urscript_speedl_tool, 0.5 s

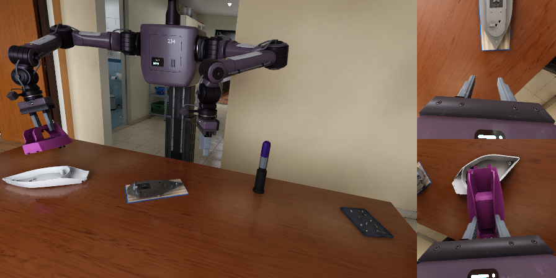R -637 322 910, 28 96 -6, -96 28 -3, 36. L 10 318 811, 0 100 0, -26 0 97, 50. Base. Camera 493, 3 32 95, 100 -8 0

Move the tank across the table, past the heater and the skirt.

speedl(in_tool([-0.089, 0.215, -0.010, -0.51, -0.31, 0.69]), a=5) # right
rq_move(195) # right
speedl(in_tool([-0.001, 0.000, 0.000, 0.00, 0.00, 0.00]), a=5) # left
rq_move(138) # left
set_base([0.000, 0.000, 0.000])
